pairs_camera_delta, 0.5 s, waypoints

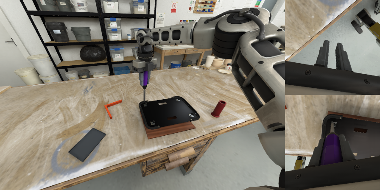R 12 -68 525, 0 82 57, 82 -33 47, 29. L -382 161 211, 0 82 58, 82 33 -47, 16. Base. Head -20 35. Camera 485, 0 -82 -57

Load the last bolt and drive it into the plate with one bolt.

R: position x=+0 y=+13 z=+8 grip=-28 | L: position x=+0 y=+0 z=+0 | base forward=+0 left=+0 turn_left=+0.0 | head pan=+0.1 tilt=+0.0
